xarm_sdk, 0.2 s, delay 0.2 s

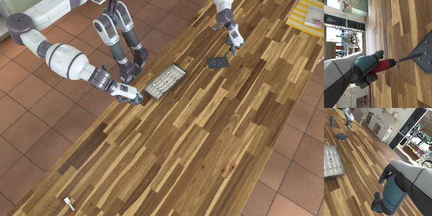R 559 -582 283, 0 0 -100, 86 51 0, 17, tips 25 32 133, 26 85 135, 9 55 93. L 832 269 166, 34 61 -71, -78 61 16, 0, tips 84 -118 98, 32 -40 85, 7 -40 73. Base. Camera 1125 -1093 1469, -30 42 -86, 82 58 0
right.set_servo_cartesian([558.7, -581.7, 282.7, 179.9, 0.1, 120.4])
right.set_gripper_position(123)
right.move_thumb(24.5, 32.0, 133.0)
right.move_index(25.8, 84.7, 134.8)
right.move_middle(8.7, 54.7, 92.6)
left.set_servo_cartesian([832.3, 268.7, 165.9, 167.4, 42.9, -136.9])
left.set_gripper_position(0)
left.move_thumb(83.8, -117.8, 97.8)
left.move_index(31.6, -40.1, 84.5)
left.move_middle(7.1, -40.0, 73.4)
base.move(0.0, 0.0, 0.0)

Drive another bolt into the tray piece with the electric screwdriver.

right.set_servo_cartesian([558.1, -581.2, 283.7, 179.8, 0.1, 120.4])
right.move_thumb(24.5, 31.8, 133.0)
right.move_index(25.8, 84.8, 134.9)
right.move_middle(8.8, 53.9, 92.9)
left.set_servo_cartesian([786.2, 333.7, 123.6, 172.2, 25.7, -107.6])
left.move_thumb(82.9, -117.3, 98.9)
left.move_index(31.7, -42.3, 79.2)
left.move_middle(6.8, -47.0, 69.8)
base.move(-0.1, 0.0, 0.0)
